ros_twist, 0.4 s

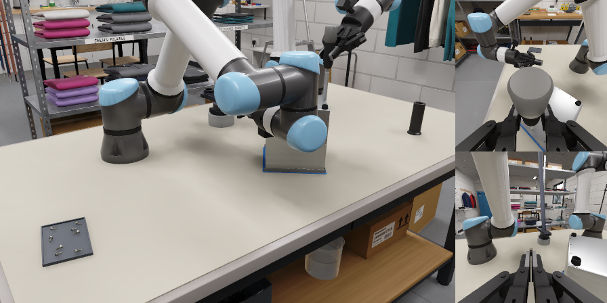R 435 -219 217, -97 25 -6, 25 97 0, 2. L 464 44 331, 0 -82 -57, -100 0 0, 29. Camera 1220 -866 521, -74 54 -39, 59 81 0

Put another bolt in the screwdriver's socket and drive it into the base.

right_twist: {linear: {x: 0.000, y: 0.000, z: 0.000}, angular: {x: 0.00, y: 0.00, z: 0.00}}
right_gripper: {position: 0.000}
left_twist: {linear: {x: 0.000, y: 0.000, z: -0.003}, angular: {x: 0.00, y: 0.00, z: 0.00}}
left_gripper: {position: 0.019}
